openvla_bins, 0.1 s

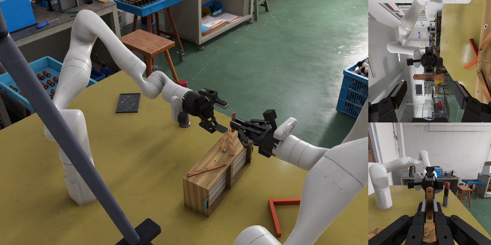R 165 8 1151, -73 -38 56, 68 -46 57, 12. L 122 -14 1186, 73 38 -56, 4 80 60, 85. Camera 945, -4 -80 -60

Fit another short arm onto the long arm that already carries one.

128 128 128 128 128 128 24 131 129 126 129 129 128 255
